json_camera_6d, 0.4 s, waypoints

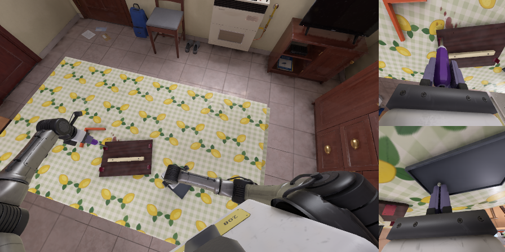R -116 324 790, -21 53 82, 69 67 -26, 2. L -530 67 696, 1 35 94, 97 21 -9, 29. Base. Camera 874, 0 -36 -93
{"right": {"position": [-0.116, 0.324, 0.790], "rotation": [0.689, -0.512, 0.513, 0.693, 0.673, -0.259], "gripper": 0.002}, "left": {"position": [-0.530, 0.067, 0.696], "rotation": [0.226, -0.914, 0.337, 0.974, 0.209, -0.086], "gripper": 0.029}, "base": [0.000, 0.000, 0.000]}

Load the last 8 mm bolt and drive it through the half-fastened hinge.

{"right": {"position": [-0.116, 0.325, 0.791], "rotation": [0.689, -0.512, 0.513, 0.692, 0.674, -0.259], "gripper": 0.000}, "left": {"position": [-0.530, 0.069, 0.699], "rotation": [0.227, -0.913, 0.338, 0.974, 0.210, -0.086], "gripper": 0.000}, "base": [0.000, 0.000, 0.000]}
